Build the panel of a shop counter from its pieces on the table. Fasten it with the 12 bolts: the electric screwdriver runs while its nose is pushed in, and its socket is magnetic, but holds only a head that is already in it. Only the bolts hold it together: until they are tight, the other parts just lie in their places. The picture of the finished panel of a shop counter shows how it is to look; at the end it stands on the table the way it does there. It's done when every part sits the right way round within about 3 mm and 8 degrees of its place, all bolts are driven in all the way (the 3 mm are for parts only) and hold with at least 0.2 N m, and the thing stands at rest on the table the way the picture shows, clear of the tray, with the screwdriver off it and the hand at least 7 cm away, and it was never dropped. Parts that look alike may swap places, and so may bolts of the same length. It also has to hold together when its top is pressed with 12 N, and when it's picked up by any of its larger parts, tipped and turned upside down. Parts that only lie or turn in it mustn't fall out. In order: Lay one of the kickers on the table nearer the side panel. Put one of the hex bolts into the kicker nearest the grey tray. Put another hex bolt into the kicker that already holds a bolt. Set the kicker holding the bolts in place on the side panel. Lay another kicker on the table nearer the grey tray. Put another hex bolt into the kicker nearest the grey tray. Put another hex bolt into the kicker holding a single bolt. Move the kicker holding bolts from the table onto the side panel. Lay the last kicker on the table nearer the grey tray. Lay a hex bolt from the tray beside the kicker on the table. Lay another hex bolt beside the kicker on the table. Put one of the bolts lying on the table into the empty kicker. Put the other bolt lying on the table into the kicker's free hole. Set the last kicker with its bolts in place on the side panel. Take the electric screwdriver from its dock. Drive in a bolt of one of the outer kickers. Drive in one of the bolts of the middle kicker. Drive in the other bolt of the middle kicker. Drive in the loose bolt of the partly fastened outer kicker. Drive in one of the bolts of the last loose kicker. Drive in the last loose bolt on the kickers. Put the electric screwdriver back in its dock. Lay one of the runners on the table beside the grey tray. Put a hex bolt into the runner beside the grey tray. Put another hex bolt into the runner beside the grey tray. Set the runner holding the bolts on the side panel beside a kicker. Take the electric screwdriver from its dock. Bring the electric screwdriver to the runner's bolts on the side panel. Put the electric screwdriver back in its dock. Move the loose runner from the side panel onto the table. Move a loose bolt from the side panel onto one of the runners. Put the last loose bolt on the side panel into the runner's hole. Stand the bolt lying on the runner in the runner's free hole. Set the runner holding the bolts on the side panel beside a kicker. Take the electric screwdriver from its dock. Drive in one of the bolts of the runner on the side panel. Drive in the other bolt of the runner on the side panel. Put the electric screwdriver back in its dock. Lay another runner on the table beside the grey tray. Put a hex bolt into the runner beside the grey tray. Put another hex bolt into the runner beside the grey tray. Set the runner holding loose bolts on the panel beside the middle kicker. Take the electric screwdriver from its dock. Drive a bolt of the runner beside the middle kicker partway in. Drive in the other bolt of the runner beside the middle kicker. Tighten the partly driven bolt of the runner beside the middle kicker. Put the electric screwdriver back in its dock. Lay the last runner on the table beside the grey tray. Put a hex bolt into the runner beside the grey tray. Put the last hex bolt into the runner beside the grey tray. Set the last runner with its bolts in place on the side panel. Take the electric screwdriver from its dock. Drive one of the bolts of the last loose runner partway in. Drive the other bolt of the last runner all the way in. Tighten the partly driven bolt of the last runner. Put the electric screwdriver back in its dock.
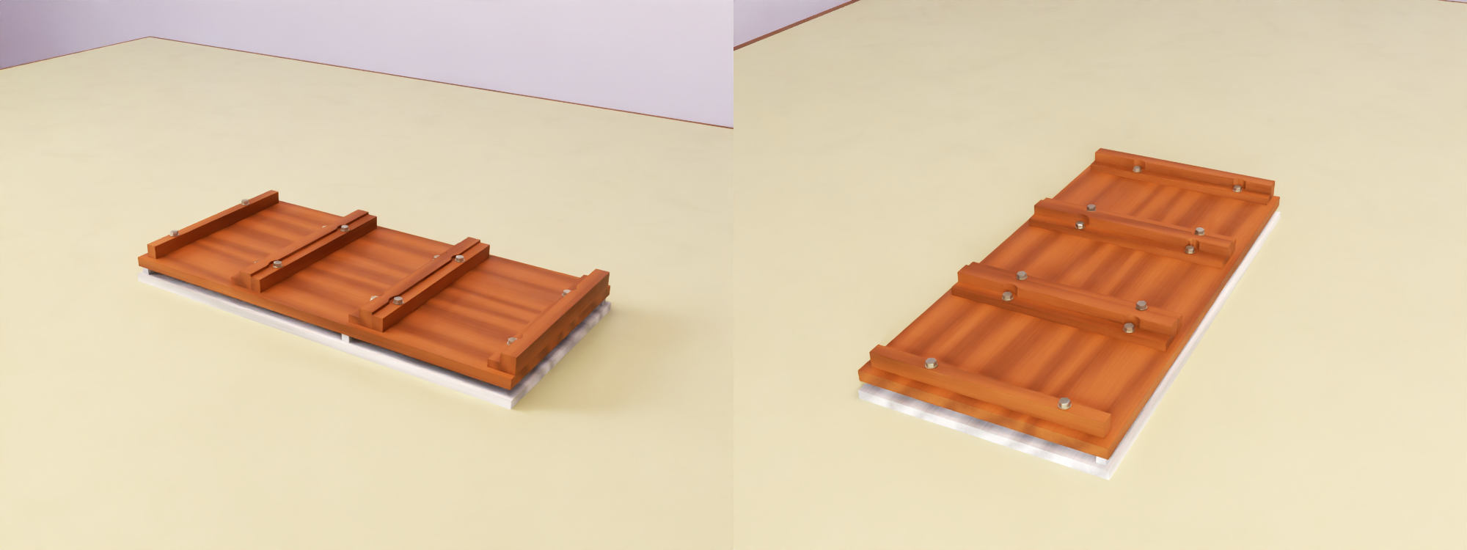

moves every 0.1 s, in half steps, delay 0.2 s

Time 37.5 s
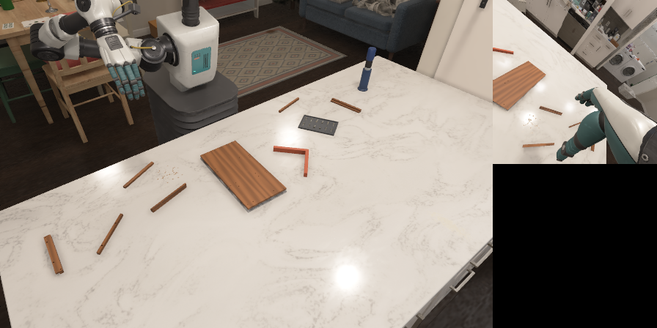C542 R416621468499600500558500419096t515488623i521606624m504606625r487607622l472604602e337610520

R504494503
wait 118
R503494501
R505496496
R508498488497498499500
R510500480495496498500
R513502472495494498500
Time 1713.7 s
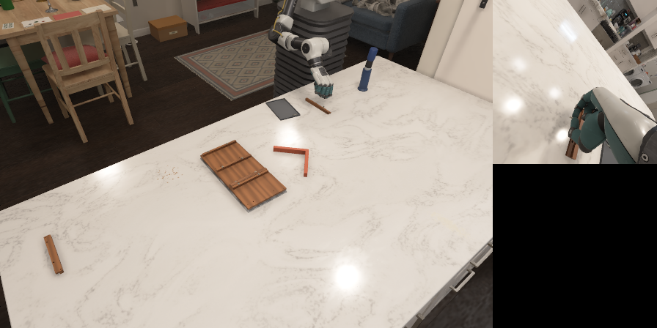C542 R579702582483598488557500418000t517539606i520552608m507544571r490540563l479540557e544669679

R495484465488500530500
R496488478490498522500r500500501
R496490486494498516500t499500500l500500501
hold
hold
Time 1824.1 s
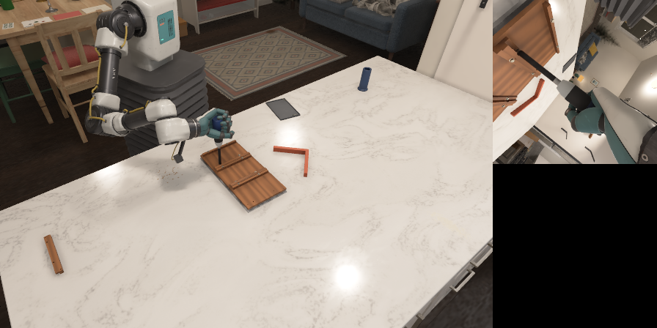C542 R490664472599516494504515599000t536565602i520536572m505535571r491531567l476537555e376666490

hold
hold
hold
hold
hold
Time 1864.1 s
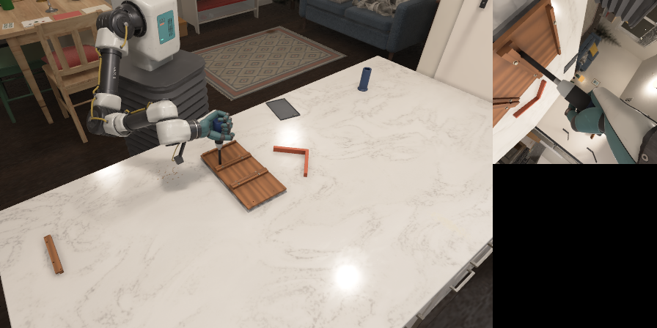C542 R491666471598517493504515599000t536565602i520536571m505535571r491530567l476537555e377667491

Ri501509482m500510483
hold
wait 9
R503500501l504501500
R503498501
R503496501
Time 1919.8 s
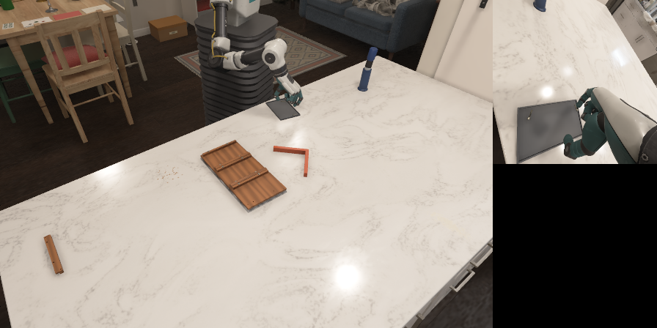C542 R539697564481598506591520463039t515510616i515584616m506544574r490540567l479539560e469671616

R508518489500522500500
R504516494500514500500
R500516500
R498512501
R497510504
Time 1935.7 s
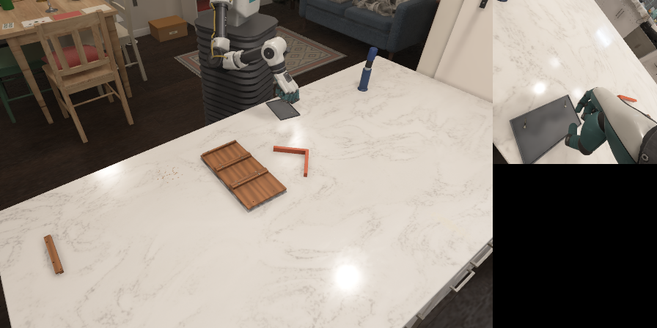C542 R535694563483598511578521440012t517528606i517566608m506543574r490540566l479539560e465670616

R468496484493538499500
R466496485493538499500
R467492487495538498500
R467492487496540500500
R468494484496540500500
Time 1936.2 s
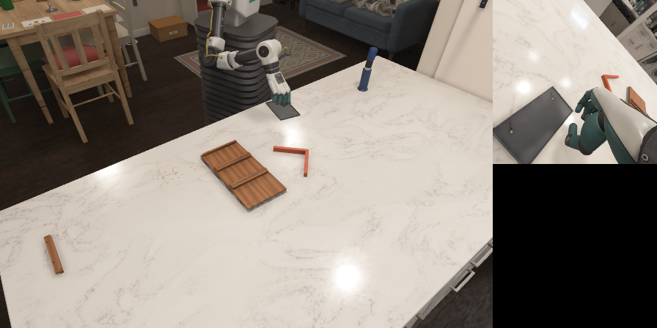C542 R527693558488599511552515416012t517528606i517566608m506543574r490540566l479539560e458670617

R468496484494540501500
R468496484493538499500
R466494485493538499500
R468494484495538498500
R468494484496540500500
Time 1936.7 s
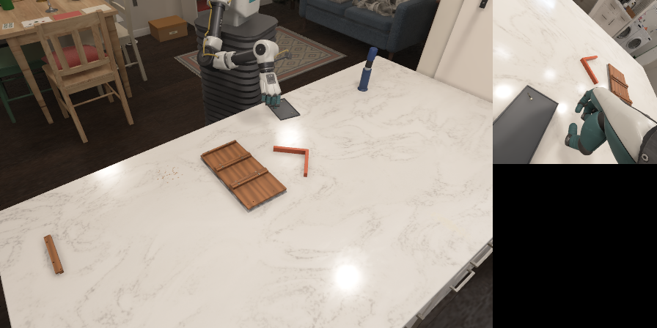C542 R520693554492599510525511404012t517528606i517566608m506543574r490540566l479539560e454669617

R469496486496538500500
R467496487494538501500
R466496485493538499500
R468496484493538499500
R468496484493540499500
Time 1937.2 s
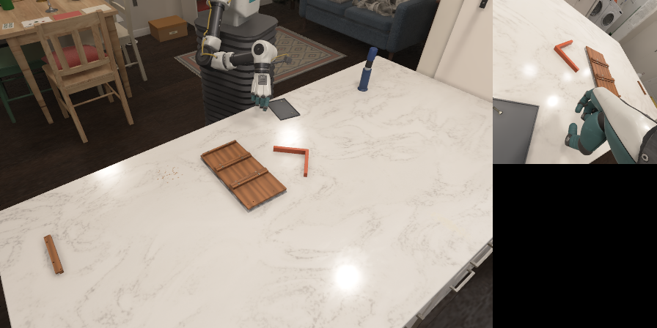C542 R512692549497600507489506401012t517528606i517566608m506543574r490540566l479539560e454669616

R470494488496540500500
R470494488496538500500
R473492488496536500500
R473496488494534501500
R479496492496528500500
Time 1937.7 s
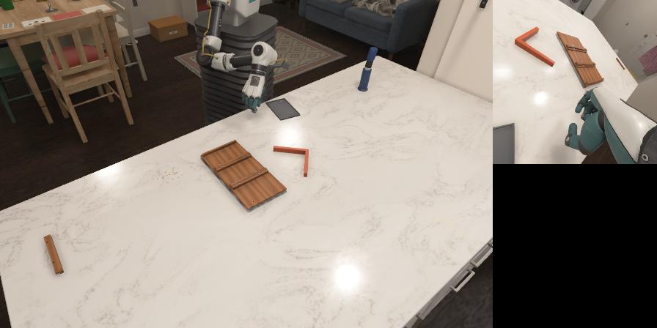C542 R505692545499600503460503408012t517528606i517566608m506543574r490540566l479539560e456668616

R484498494497520499500
R492494497497510499500
hold
hold
R499496503
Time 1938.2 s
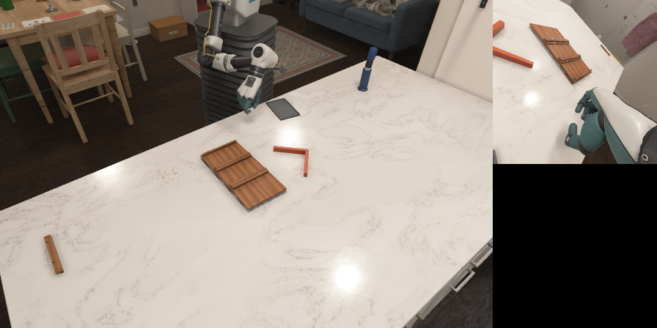C542 R501692543500600500444500417012t517528606i517566608m506543574r490540566l479539560e457668615

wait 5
B500498500
B501495498
B503489496
B504483495
B505477494
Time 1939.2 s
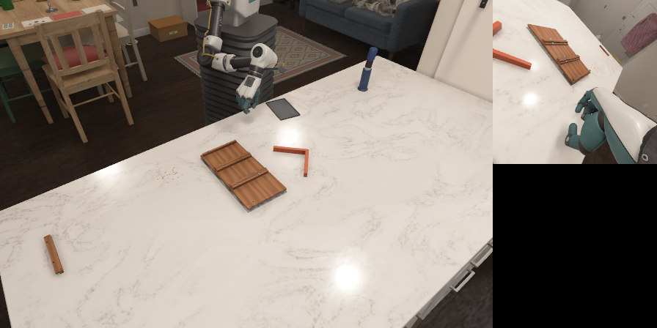C542 R500692541500600500444500417012t517528606i517566608m506543574r490540566l479539560e455668613

B506472492
B507467490
B508462488
B509457487
B510452486
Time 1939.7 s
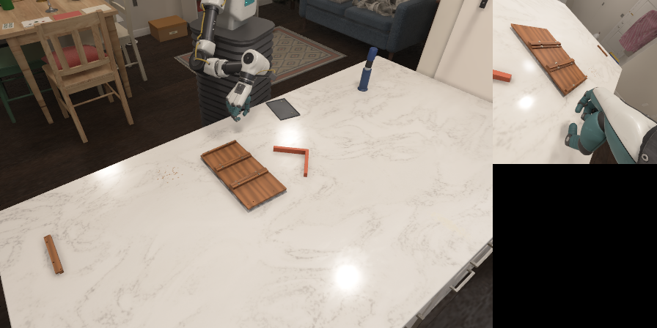C542 R488692526500600500441500419012t517528606i517566608m506543574r490540566l479539560e446668599

B510449485
B511445484
B512442483
B512440482
B512438481
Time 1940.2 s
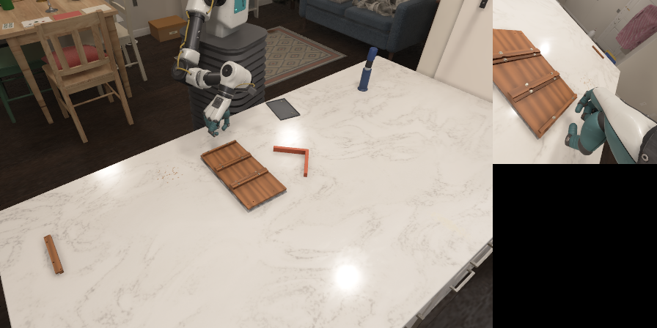C542 R467692500500600500437500422012t517528606i517566608m506543574r490540566l479539560e429668576

B513435480
B513435480
B513435481
B513434481
B514434480
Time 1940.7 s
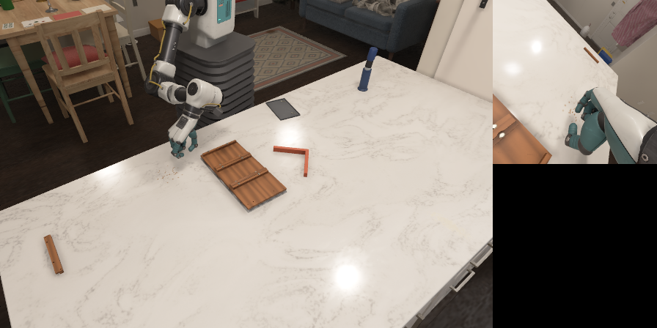C542 R439692470500600500432500427012t517528606i517566608m506543574r490540566l479539560e407668549

B513436481
B513437481
B512439482
B512442482
B511444483
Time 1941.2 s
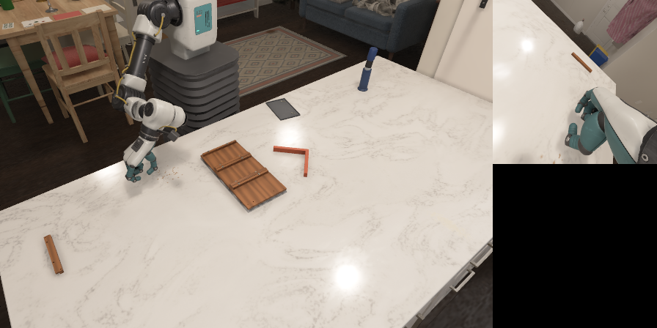C542 R409692442500600500427500432012t517528606i517566608m506543574r490540566l479539560e382668523

B511448485
B510451486
B510455486
B508460488
B507465490
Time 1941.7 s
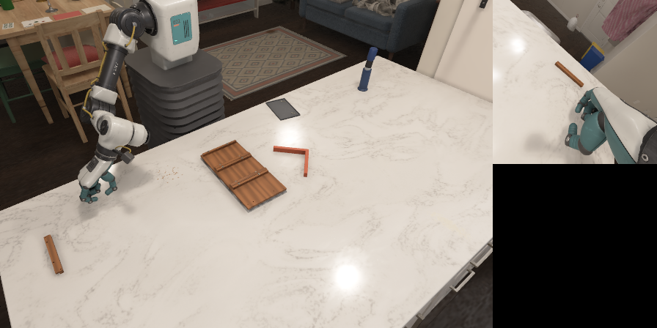C542 R383692421500600500423500436012t517528606i517566608m506543574r490540566l479539560e361668503

B506469491
B506475492
B504481494
B503486496
B502492498
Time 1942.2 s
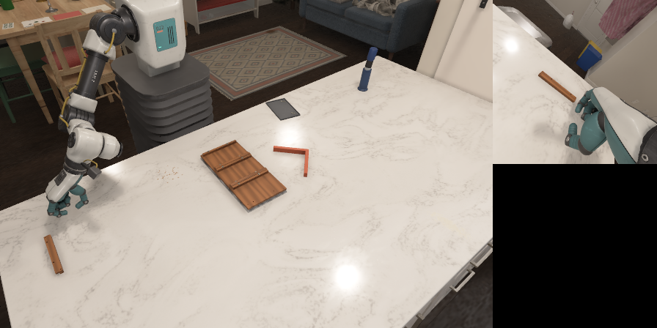C542 R369692410500600500421500439012t517528606i517566608m506543574r490540566l479539560e349668493

hold
hold
hold
hold
hold
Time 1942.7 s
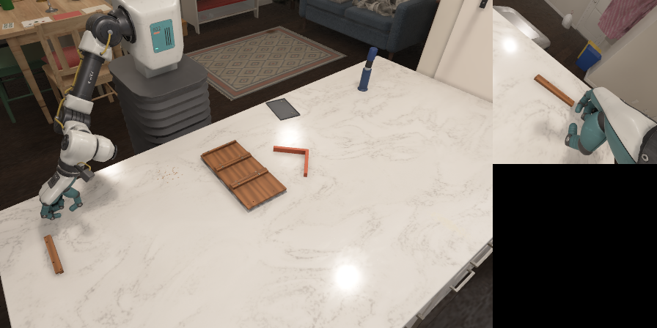C542 R367692409500600500421500439012t517528606i517566608m506543574r490540566l479539560e348668492

hold
hold
hold
hold
hold
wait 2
